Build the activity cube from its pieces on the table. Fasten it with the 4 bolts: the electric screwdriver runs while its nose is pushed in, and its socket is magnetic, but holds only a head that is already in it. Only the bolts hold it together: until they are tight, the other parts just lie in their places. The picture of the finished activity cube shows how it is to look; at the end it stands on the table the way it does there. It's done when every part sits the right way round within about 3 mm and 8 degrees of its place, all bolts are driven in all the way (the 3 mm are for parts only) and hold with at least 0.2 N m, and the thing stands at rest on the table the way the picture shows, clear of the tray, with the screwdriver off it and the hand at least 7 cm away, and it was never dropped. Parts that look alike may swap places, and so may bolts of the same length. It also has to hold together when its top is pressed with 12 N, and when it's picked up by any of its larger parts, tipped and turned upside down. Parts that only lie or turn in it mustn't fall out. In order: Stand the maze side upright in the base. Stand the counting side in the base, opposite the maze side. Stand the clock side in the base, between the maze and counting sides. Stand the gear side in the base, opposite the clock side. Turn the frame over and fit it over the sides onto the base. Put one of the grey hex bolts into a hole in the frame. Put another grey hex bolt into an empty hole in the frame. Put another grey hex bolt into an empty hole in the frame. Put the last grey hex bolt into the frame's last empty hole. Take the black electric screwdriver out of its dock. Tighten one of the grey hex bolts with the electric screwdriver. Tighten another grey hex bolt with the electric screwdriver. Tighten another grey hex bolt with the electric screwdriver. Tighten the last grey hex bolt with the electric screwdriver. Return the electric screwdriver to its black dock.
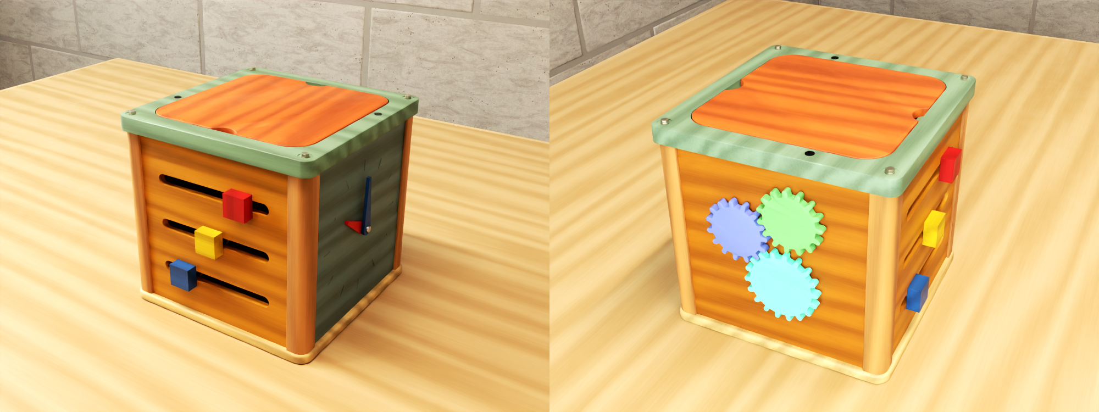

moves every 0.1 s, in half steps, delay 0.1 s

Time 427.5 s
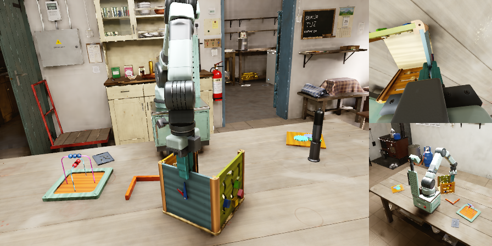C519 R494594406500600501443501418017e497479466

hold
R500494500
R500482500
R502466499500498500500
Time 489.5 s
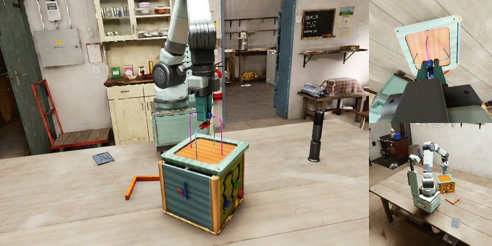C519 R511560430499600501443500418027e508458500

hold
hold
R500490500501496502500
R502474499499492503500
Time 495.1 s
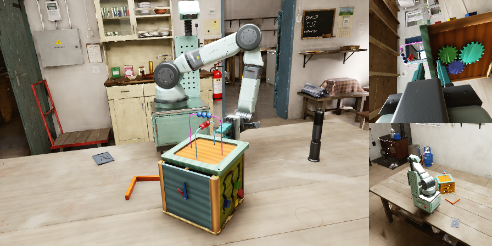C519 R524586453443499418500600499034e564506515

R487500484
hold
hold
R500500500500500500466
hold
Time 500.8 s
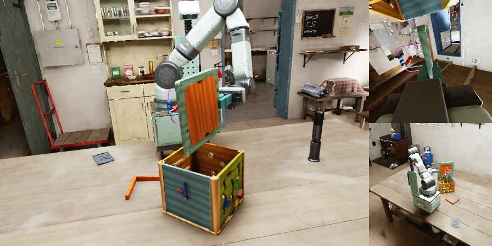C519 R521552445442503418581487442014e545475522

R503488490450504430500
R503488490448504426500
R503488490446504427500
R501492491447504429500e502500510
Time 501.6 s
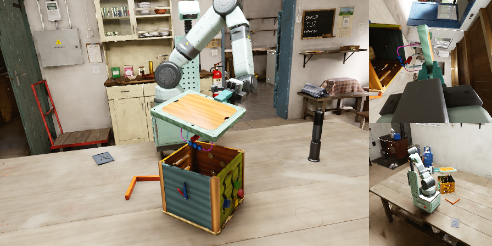C519 R522553441442507419511402484014e545474523

R501584497484502483500
R500592500493502494500e559586487
R500592500
R500576500
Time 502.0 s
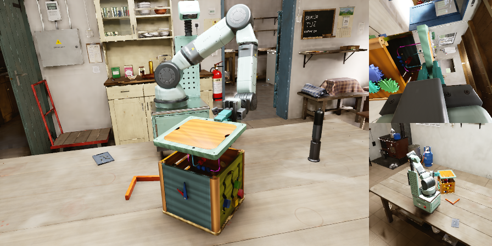C519 R522570441442507419497400494014e556489520

R501558497
R499530498
R500510500
hold
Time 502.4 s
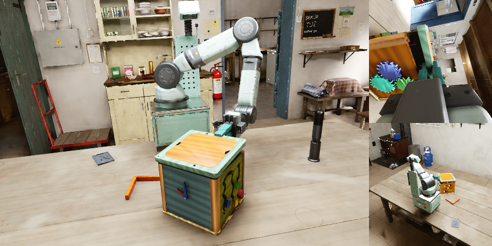C519 R522581440442507419496400494014e562501518

hold
hold
hold
hold
hold
hold
R500498500498500501500
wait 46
R499498503
R500500504
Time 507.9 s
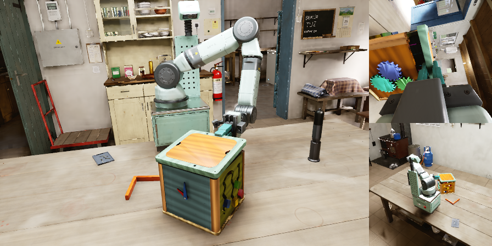C519 R522581440442507419496400494014e562501518

R500502504
R501504502
R500504500
R500504500
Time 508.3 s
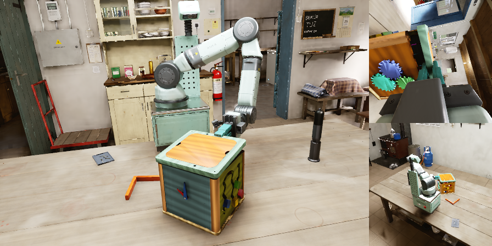C519 R522581441442507419496400494014e563501518

hold
R500500500
R500502500
hold
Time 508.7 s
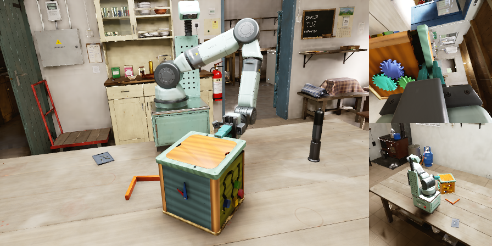C519 R522582441442507419496400494014e563502518

R500502500
R500502500
R500502500
R500502500498502501500
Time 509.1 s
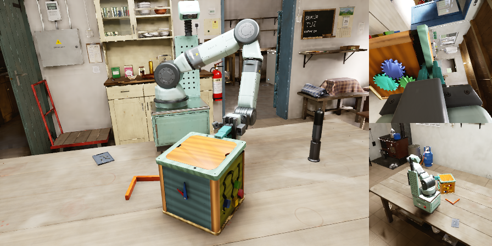C519 R522583441442507419496400494014e563503518

R500498500498500501500
hold
hold
hold
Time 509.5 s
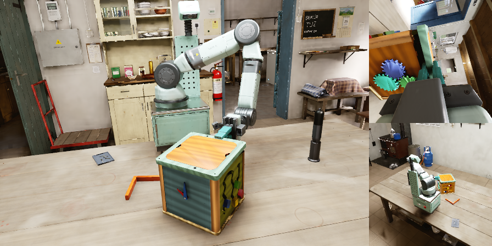C519 R522583441443507418497400494014e564503518

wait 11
R500500500498502501500
hold
R501500502
R500500504
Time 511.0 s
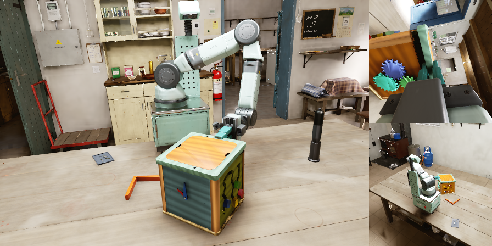C519 R522583441442507419497400494014e564503517

R500500506
hold
R502498504
hold
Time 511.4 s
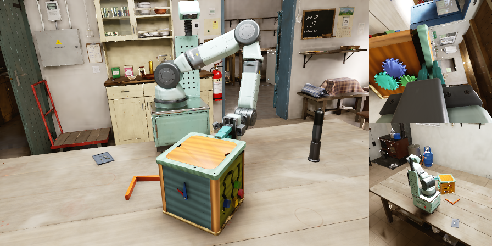C519 R522583442442507419497400494014e564503518

hold
R499500498
R498500496
hold
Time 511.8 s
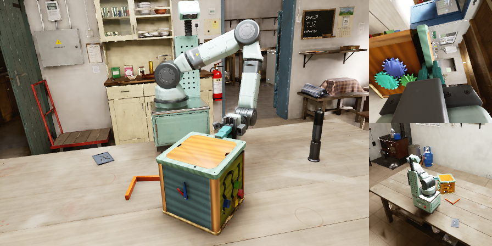C519 R522583442442507419497400494014e564503518

R498498496
hold
R497498497
R497498497
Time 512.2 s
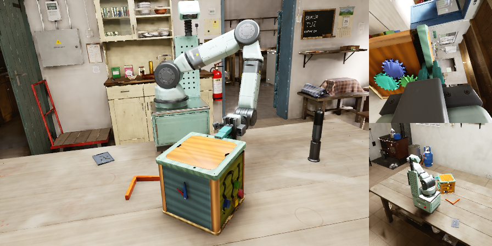C519 R522583441442507419496400494014e564503518

R499500498
R503500501
hold
hold
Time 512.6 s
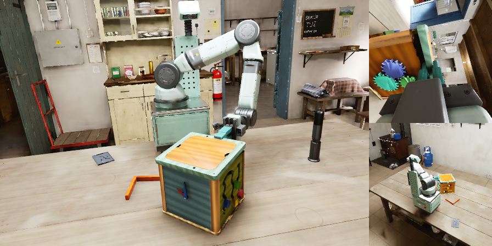C519 R522583441442506419497400494014e564504517

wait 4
R498500501
hold
R498502501500500500500
R501502497
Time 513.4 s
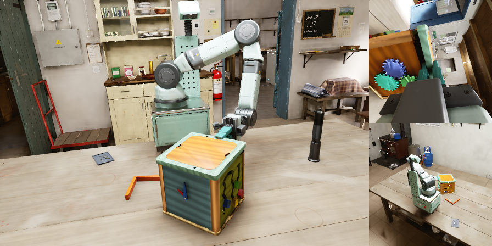C519 R522584442442507419497400494014e564504518

R501502497499500498500
R500500500
hold
hold
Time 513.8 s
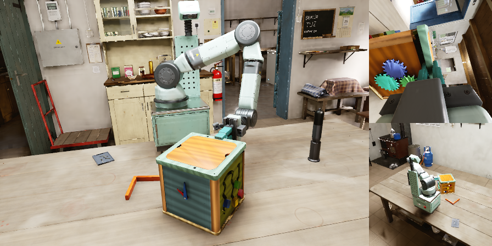C519 R522584441442506419497400495014e564504518

hold
R500502500
hold
hold
hold
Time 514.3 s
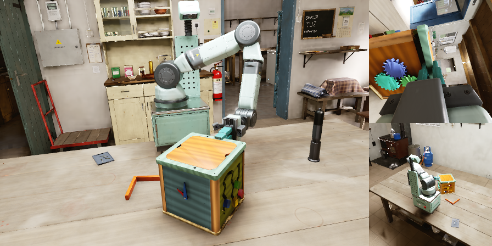C519 R522584442442506419497400495014e564504518

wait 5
R500500500501500497515
R500500500501500497503
hold
R503500501
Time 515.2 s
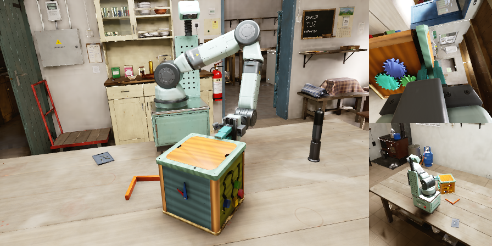C519 R522584442442507419496400494018e564504518

R506498504
R510498504
R513498505
R511498506
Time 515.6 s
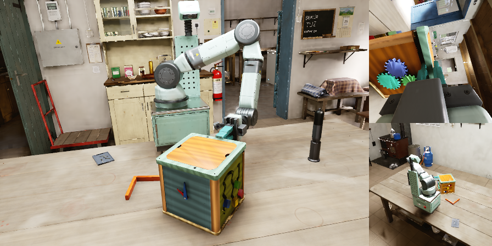C519 R523584442442507419496400494018e564503518

R511498506
hold
hold
hold
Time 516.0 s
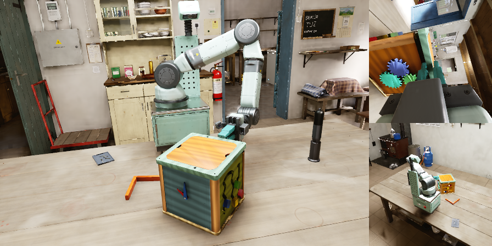C519 R525584443442507419496400494018e564503519

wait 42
R500500500500500500483
hold
hold
hold
R500500500498500501500
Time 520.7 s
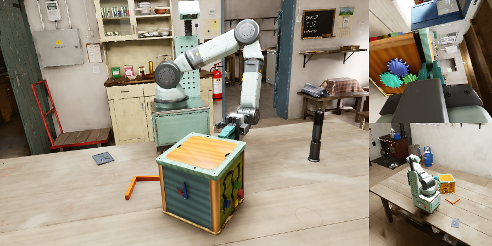C519 R525584443442507419496400494014e564503519

R500502500496500502500
R500504500497500503500
R500506500495500504500
R500506500
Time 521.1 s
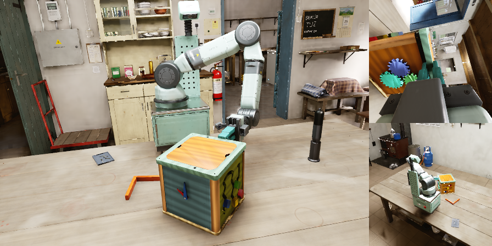C519 R525584443442506419497400495014e564504519

R500502500496500502500
hold
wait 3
R500500500
R501502502
